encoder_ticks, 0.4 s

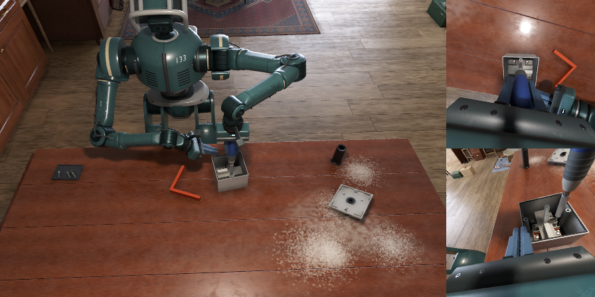R joints 49 12 -69 100 -104 56 -29, 342 175 109, -15 80 -58, 98 19 0, 3. L joints 113 54 -106 109 -76 89 52, 429 242 219, 0 -1 -100, -1 -100 1, 29. Torso joints 342. Base. Camera 1176 187 1121, -64 2 -77, 4 100 -1
2607,2179,1265,3190,864,2681,1717,3,3337,2668,843,3292,1181,3057,2640,29,342,0,0,2048

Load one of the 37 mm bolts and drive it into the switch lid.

2607,2179,1265,3190,864,2681,1717,7,3326,2669,839,3296,1170,3046,2642,0,342,0,0,2048
